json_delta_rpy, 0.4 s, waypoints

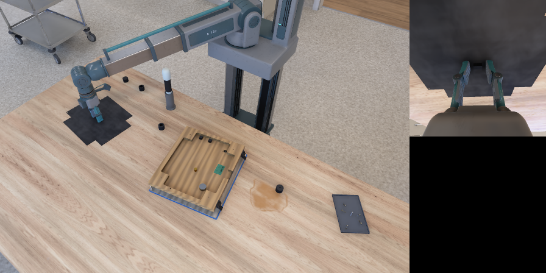R 710 -354 19, -1 0 -100, 14 99 0, 34. Base. Camera 1217 651 1032, -52 -39 -76, -59 81 -2

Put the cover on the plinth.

{"arm": {"position": {"x": 0.2, "y": -0.1, "z": -0.2}, "grip": 0.00}}
